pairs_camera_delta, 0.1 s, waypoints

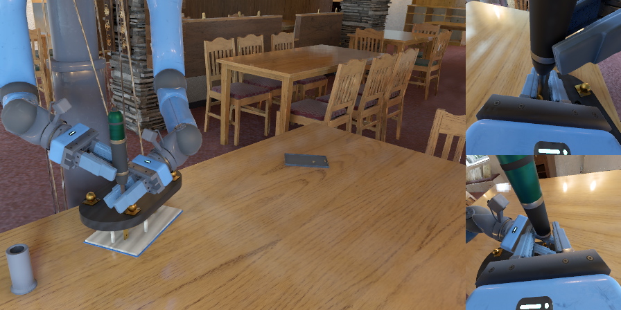R -240 25 863, 88 47 -4, -28 45 -85, 37. L -245 100 884, -61 61 -51, -75 -23 62, 24. Base. Camera 573, 3 -92 -38

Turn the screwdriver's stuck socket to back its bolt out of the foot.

R: position x=+0 y=+0 z=+0 rotation rx=+0.1 ry=+0.0 rz=+0.0 | L: position x=-3 y=-1 z=+2 rotation rx=+0.8 ry=+10.4 rz=+4.9 grip=-1 | base forward=+0 left=+0 turn_left=+0.1
